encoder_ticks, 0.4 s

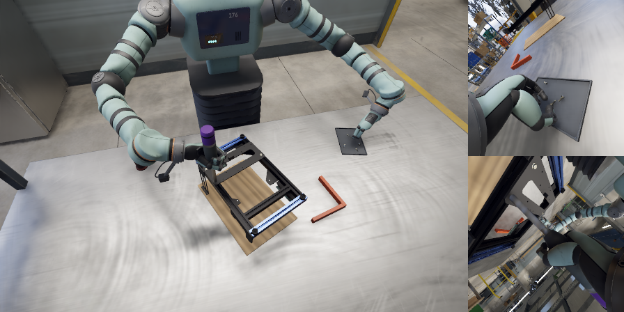R joints 64 48 -52 69 -53 63 -11, 623 -92 252, 69 70 -18, -72 66 -20, 0, tips 31 55 85, 16 28 62, 4 27 61. L joints 12 58 -5 70 123 -86 -44, 410 473 18, -11 -9 -99, -62 78 0, 5, tips 15 -27 91, 15 -53 92, 5 -36 63. Torso joints 255. Base. Camera 993 -133 744, -63 10 -77, 20 98 -4
2781,2591,1451,2831,1447,2770,1928,0,31,55,85,16,28,62,4,27,61,2185,2713,1992,2843,3444,1073,1543,5,15,-27,91,15,-53,92,5,-36,63,255,0,0,2048

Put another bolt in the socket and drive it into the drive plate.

2789,2609,1457,2858,1450,2762,1953,0,29,60,83,19,37,46,5,39,45,2183,2714,1994,2845,3445,1074,1543,6,15,-27,90,15,-52,92,5,-36,63,255,0,0,2048
